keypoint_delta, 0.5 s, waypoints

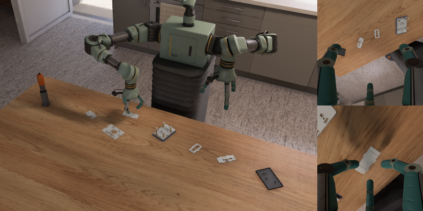R -108 1118 1402, 0 100 0, 31 0 95, 57, tips 0 -37 139, 32 18 138, -32 18 138. L 305 804 1122, 0 100 0, -92 0 39, 142, tips 0 82 147, 71 -41 147, -71 -41 147. Base. Camera 1158, 3 61 79, 100 -4 0

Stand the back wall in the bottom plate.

R500532500503500503500501494t500501499i500500499m500500499 L500500500
